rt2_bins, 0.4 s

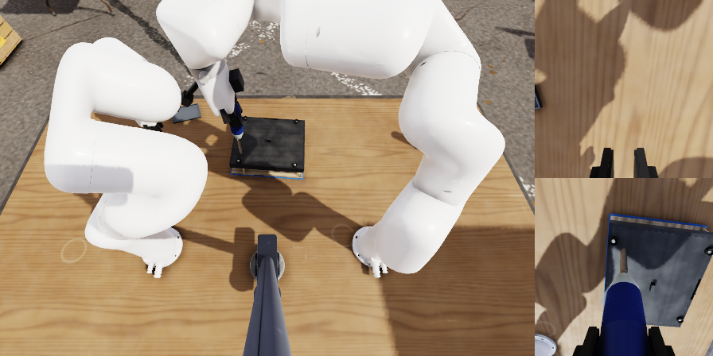R 348 87 289, 2 -24 -97, 100 4 1, 36. L 420 364 152, 1 0 -100, -100 -10 -1, 15. Head 0 63. Camera -97 0 788, 45 0 -89, 0 -100 0

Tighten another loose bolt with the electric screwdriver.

0 117 129 125 128 128 128 254 128 128 128 128 128 128 211 128 128
